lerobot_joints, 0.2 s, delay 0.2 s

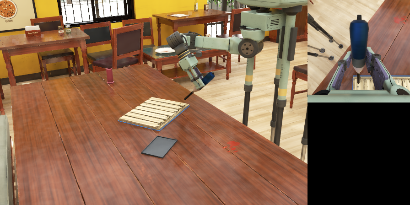R joints 58 90 -76 112 -53 89 -66, 598 93 148, -32 47 -82, 83 56 0, 37. Torso joints 603. Base. Camera 1398 1373 690, -36 -85 -39, -91 41 -5
{"j1.pos": 58.3, "j2.pos": 89.8, "j3.pos": -76.4, "j4.pos": 112.4, "j5.pos": -52.6, "j6.pos": 89.3, "j7.pos": -66.3, "grip.pos": 31, "t1.pos": 603.2, "forward.pos": 0.0, "left.pos": 0.0, "turn_left.pos": 0.0}

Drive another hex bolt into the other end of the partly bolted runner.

{"j1.pos": 48.0, "j2.pos": 103.0, "j3.pos": -83.5, "j4.pos": 127.2, "j5.pos": -70.0, "j6.pos": 81.6, "j7.pos": -45.5, "grip.pos": 16, "t1.pos": 603.3, "forward.pos": -0.1, "left.pos": 0.0, "turn_left.pos": 0.0}
